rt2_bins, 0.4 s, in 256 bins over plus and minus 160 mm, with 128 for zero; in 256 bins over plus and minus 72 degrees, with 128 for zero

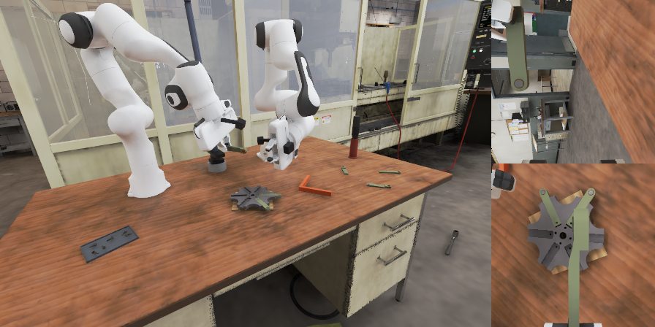R 417 -103 250, 5 32 -94, 56 -79 -24, 7. L 464 45 202, 32 -91 -25, -15 21 -97, 34. Camera 1143 -393 473, -84 42 -35, 47 88 -6

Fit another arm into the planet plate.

0 133 166 97 130 127 127 255 128 128 128 128 128 128 145
